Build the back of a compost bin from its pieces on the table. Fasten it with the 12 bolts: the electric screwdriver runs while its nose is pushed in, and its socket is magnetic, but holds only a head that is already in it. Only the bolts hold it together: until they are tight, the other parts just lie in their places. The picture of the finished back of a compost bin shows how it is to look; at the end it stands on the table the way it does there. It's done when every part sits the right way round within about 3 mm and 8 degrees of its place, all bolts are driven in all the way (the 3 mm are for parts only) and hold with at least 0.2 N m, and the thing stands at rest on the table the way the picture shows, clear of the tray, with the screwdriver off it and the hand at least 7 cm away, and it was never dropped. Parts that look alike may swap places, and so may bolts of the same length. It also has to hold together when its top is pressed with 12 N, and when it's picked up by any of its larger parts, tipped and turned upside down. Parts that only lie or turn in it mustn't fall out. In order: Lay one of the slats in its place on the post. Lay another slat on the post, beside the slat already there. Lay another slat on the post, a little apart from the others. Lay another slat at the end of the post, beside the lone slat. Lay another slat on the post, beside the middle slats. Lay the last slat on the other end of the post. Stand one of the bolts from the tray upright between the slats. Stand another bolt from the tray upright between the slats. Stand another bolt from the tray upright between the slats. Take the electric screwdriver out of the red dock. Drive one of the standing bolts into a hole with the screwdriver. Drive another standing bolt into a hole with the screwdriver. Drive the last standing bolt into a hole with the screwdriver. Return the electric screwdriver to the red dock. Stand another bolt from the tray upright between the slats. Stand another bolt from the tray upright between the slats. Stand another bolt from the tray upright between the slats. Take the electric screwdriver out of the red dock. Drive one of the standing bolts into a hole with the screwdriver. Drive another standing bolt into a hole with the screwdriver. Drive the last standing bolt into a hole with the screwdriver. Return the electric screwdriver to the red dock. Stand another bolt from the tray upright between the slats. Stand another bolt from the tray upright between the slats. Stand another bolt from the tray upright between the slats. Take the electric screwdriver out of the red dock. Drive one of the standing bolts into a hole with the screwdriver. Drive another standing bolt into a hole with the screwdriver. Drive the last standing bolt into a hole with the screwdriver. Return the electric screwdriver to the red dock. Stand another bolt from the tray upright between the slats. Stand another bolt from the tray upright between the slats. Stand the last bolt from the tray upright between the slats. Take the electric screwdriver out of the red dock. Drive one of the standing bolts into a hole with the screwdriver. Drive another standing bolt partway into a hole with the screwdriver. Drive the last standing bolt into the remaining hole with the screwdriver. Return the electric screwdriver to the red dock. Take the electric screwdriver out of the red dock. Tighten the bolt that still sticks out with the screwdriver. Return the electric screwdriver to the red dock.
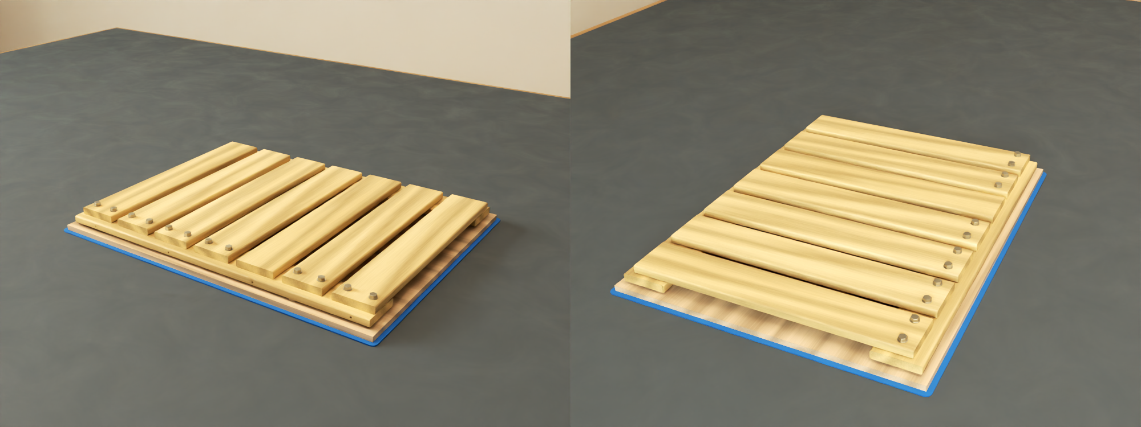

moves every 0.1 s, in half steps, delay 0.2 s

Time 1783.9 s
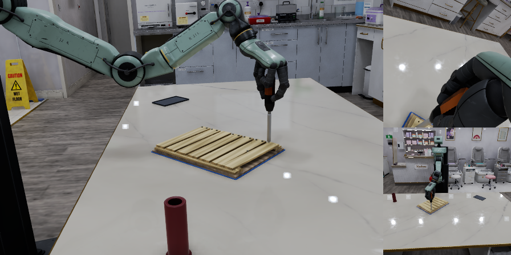C519 R552569526501600503572501431019t521537648i531574649m508577648r487551567e449548540

hold
hold
hold
hold
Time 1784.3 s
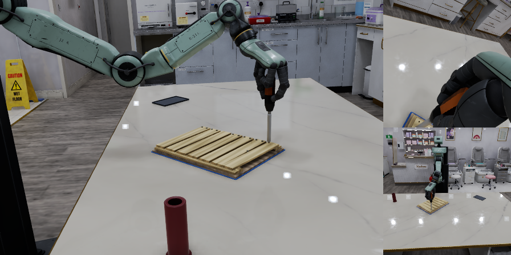C519 R552569526501600503572501431019t521537648i531574649m508577648r487551567e449548540

hold
hold
hold
hold
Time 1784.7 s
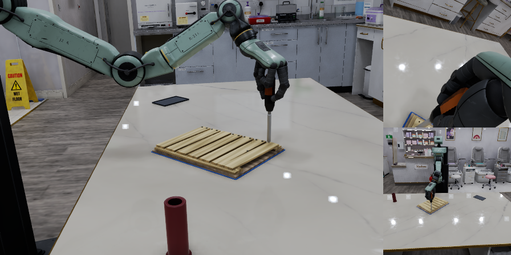C519 R552569526501600503572501431019t521537648i531573649m508577648r487551567e449548540

hold
hold
hold
hold
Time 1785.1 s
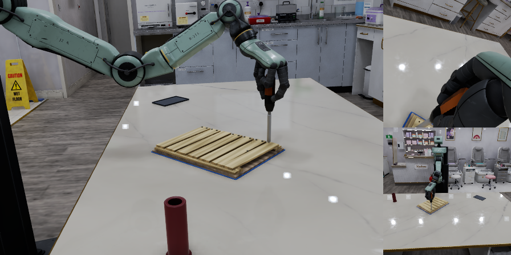C519 R552569526501600503572501431019t521537648i531573649m508577648r487551567e449548540

Ri498483494
hold
Ri497483494
hold
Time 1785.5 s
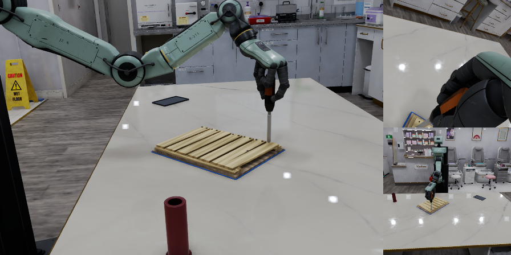C519 R552569526501600503572501431019t521537648i532573649m509577648r487551567e449548540

hold
R502506499
R502502499
R500498500
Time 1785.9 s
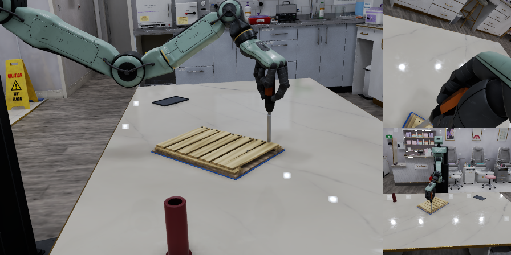C519 R553569526501600503572501431019t521537648i531573649m509577648r487551567e449548540

hold
hold
hold
hold
hold
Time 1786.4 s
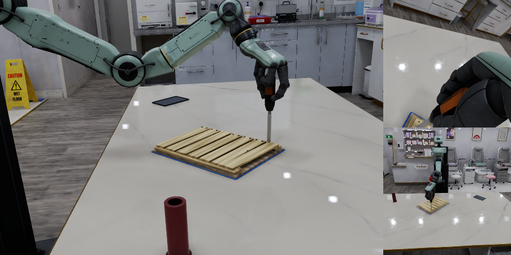C519 R552568526501600503572501431019t521537648i531573649m509577648r487551567e449548540

hold
hold
hold
R500498500
hold
R502496499
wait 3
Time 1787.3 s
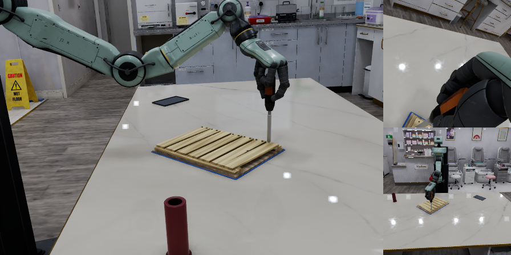C519 R553568526500600503572502431019t521537648i531573649m509577649r487551567e449548540

hold
hold
hold
hold
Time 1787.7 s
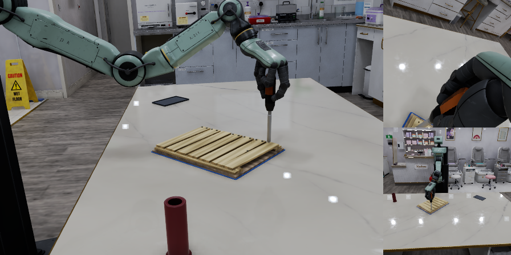C519 R553568526500600503572502431019t521537648i531573649m509577649r487551567e449547540

hold
hold
hold
hold
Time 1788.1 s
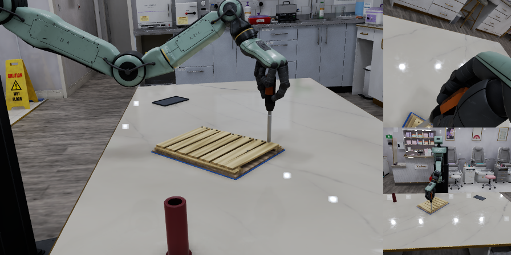C519 R553568526500600503572502431019t521537648i531574649m509578649r487551567e449547540

hold
hold
hold
Rt503538484
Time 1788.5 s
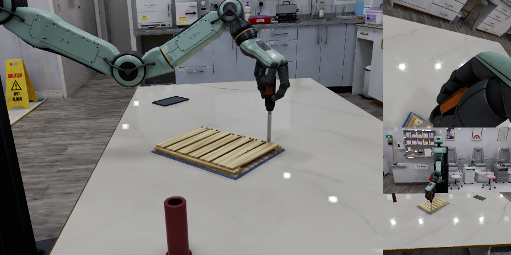C519 R553568526500600503572502431019t521537648i531574649m509578649r487551567e449547540

hold
hold
hold
R497494500
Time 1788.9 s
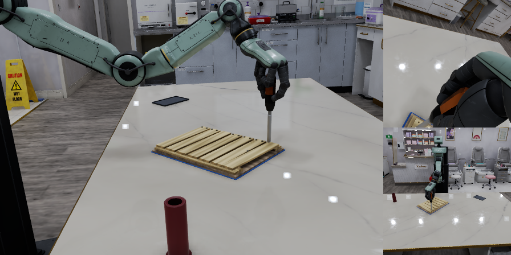C519 R553568526500600503572502431019t521538648i531574649m509578649r487551567e449547540

R497484500
R499472498
R500468500
R495472496
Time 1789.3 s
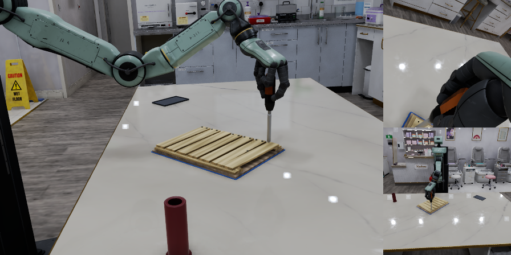C519 R553566526501600503572501431019t521538648i531574649m509578649r487551567e450547540

R482480483
R467490467
R454498452
R446502446
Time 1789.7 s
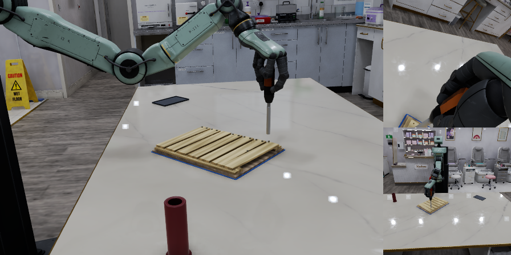C519 R550562523501600503572501431019t521538648i531574649m509578649r487551567e449548538

R451504449
R464506462
R481514479
R495518494
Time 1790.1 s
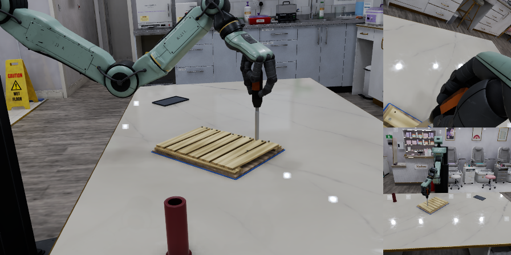C519 R539562512501600503572501431019t521538648i531573649m509578649r487551567e443556533

R502510499
hold
hold
hold
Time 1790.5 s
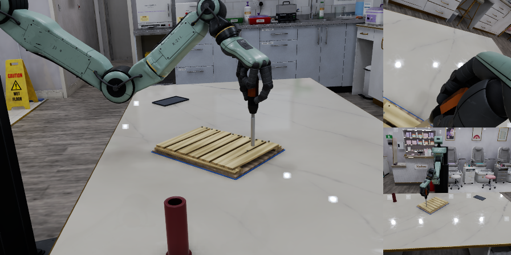C519 R538565510501600503572501431019t521538648i531573649m509578649r487551567e442557532

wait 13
Rt502538484
hold
hold
hold
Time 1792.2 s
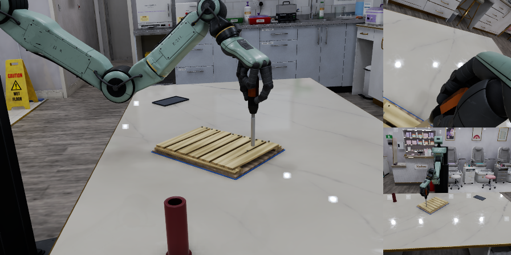C519 R538565510501600503572501431019t520538648i531573649m509578649r487551567e442557532

hold
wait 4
R499504498
R500514500t503538484
R500516500
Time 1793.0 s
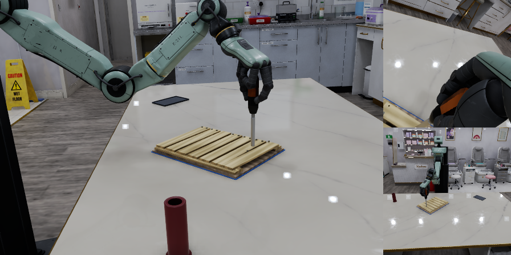C519 R538565510501600503572501431019t520538648i531573649m509578649r487551567e442558532

R500512500
R499508498
R499508498
hold
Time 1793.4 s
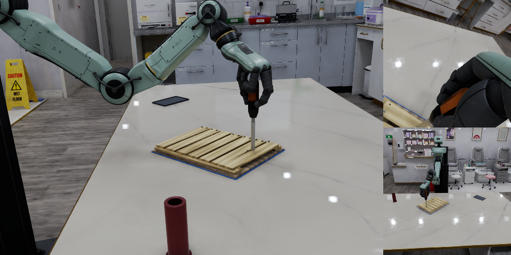C519 R538569510500600503572502431019t520538648i531573649m509578649r487551567e441559532

R498500501
R498502501
hold
R500502500
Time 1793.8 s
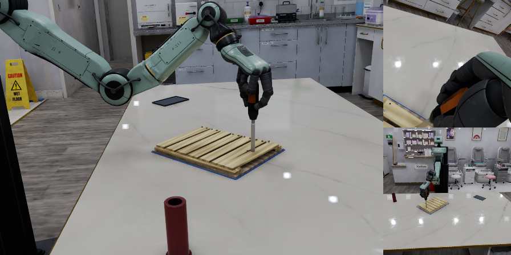C519 R538570510501600503572501431019t520538648i531573649m509578649r487551567e441559532

hold
hold
Rt504538484
hold
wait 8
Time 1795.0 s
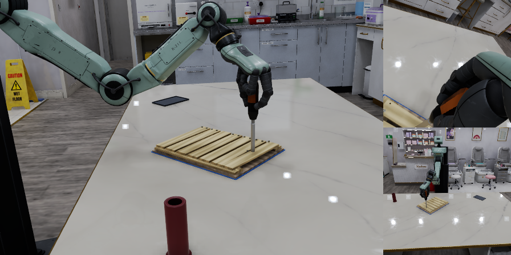C519 R538570510501600503572501431019t520538648i531573649m509578649r487551567e441559532

hold
hold
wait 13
R498498504
R494498509
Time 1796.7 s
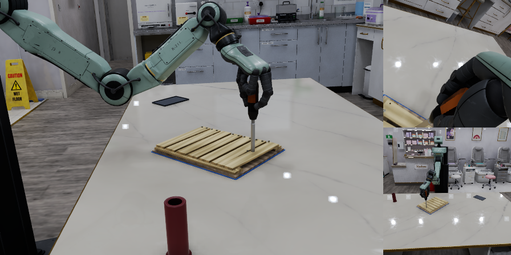C519 R538570510501600503572501431019t520538648i531573649m509578649r487551567e441559532

R493498510t504538483
R492496506
R489496498
R487498492
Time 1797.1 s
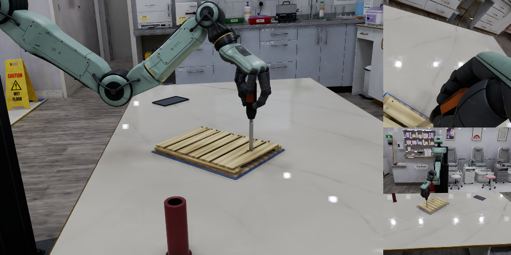C519 R536569512501600503572501431019t520538648i531573649m509578649r487551567e440560533

R487498490
R489498488
R490498490
R490498490
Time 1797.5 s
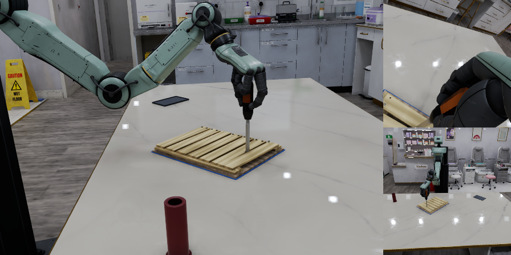C519 R534570510501600503572501431019t520538648i531573649m509578649r487551567e438562532

R490498490
R489498488
R490498490
R490498490
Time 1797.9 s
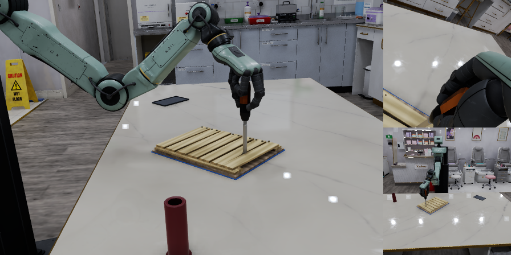C519 R532570508501600503572501431019t520538648i531573649m509578649r487551567e437563531

R489498488
R489498488
R489498488
R490496490
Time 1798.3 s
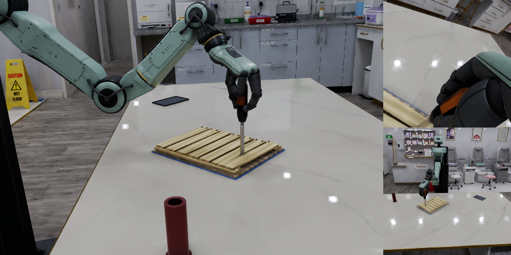C519 R529570505501600503572501431019t520538648i531573649m509578649r487551567e436565530

R495492494
R496486495
R496478491
R495472486
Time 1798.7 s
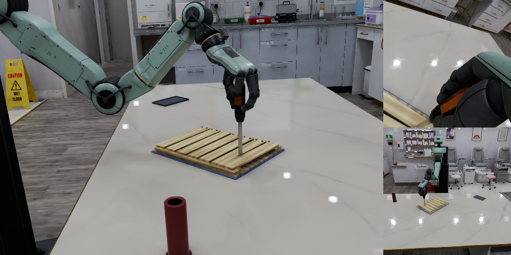C519 R528568504501600503572501431019t520538648i531573649m509578649r487551567e436565529

R494470482
R494474482
R497486490
hold
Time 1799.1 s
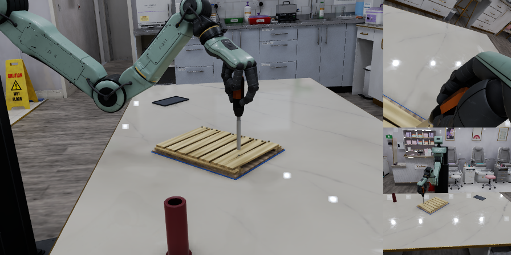C519 R527563500501600503572501431019t520538648i531573649m509578649r487551567e438562526

hold
hold
hold
hold
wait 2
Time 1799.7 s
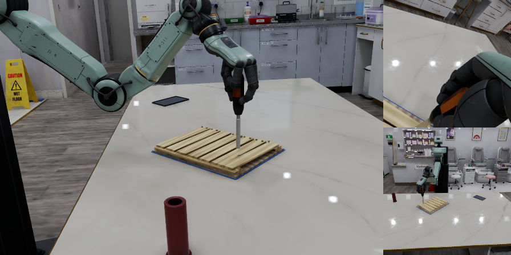C519 R527562500501600503572501431019t520538648i531573649m509578649r487551567e438562526

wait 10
Rt504538484
hold
Ri497482493
hold
hold
hold
hold
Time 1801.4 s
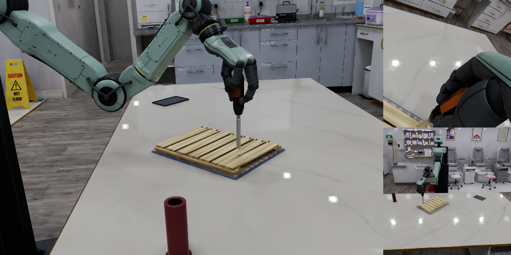C519 R527562500501600503572501431019t521538648i532573649m509578649r487551567e438562526

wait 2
R500500503
R502508509
R504516515
R502518513
R500516510
R499512506
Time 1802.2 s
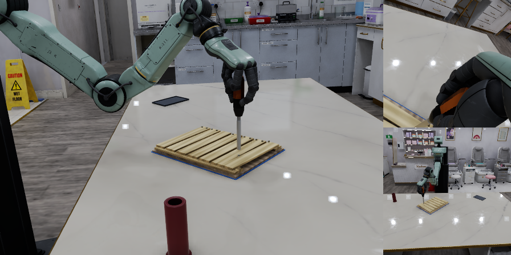C519 R527565502500600503572502431019t521538648i532573649m509578649r487551567e437564528

R498506501
hold
hold
R500498500
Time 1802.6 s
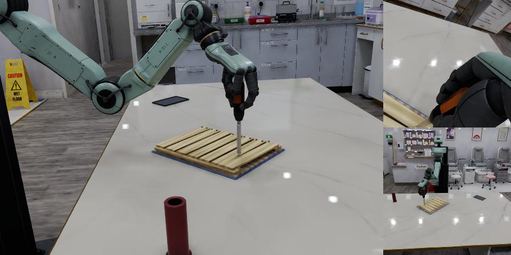C519 R527568503500600503572501431019t521538648i532573649m509578649r487551567e436565528

hold
R500500500
hold
hold
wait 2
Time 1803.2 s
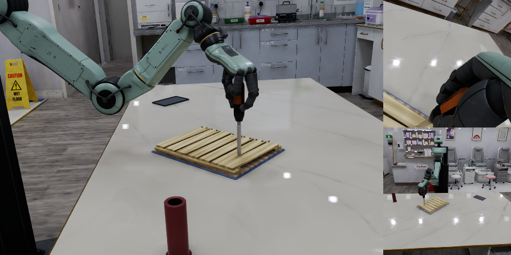C519 R527568503501600503572501431019t521538648i532573649m509578649r487551567e436565528

hold
hold
hold
hold
hold
hold
hold
hold
hold
hold
hold
hold
hold
hold
hold
hold
hold
hold
hold
hold
hold
R498498501
hold
R497498500
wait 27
R499500498
R499506498
R498506501
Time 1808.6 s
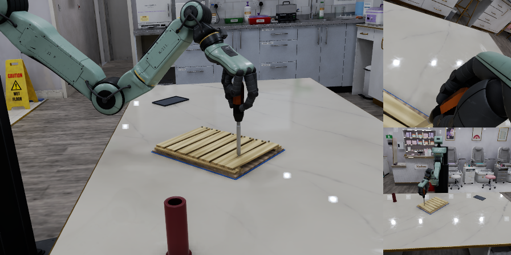C519 R527568503501600503572501431019t521538648i532573649m509578649r487551567e435565528

R498502501
hold
hold
hold
R500498500
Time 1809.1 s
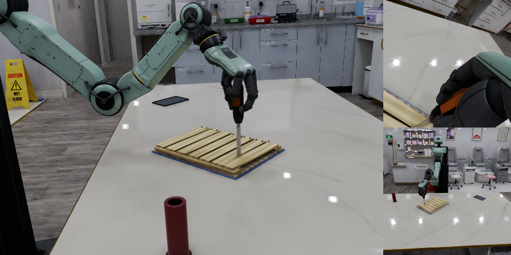C519 R527569503501600503572501431019t521538648i532573649m509578649r487551567e435566528

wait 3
R500500500i496482493
R500502500
hold
R499504498
hold
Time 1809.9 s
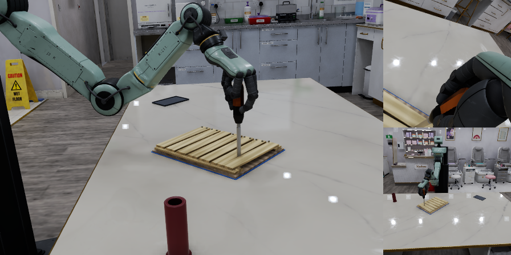C519 R527569503501600503572501431019t521538648i532573649m509578649r487551567e435566528

R500506500
hold
R498508501
hold
R500508500
